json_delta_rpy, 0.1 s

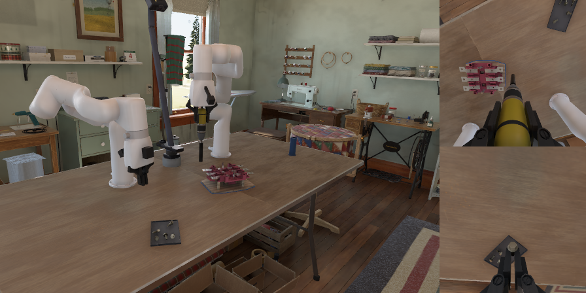R 398 -443 917, 8 4 -100, -14 99 3, 5. L 380 -141 1101, -1 1 -100, -38 -93 -1, 35. Camera 1309 -1024 1345, -65 70 -28, 72 69 3

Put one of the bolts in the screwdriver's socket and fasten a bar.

{"right": {"position": {"x": -8.7, "y": 13.7, "z": 10.6}, "rotation": {"roll": 3.4, "pitch": 2.5, "yaw": -2.9}, "grip": 0.00}, "left": {"grip": 0.23}}
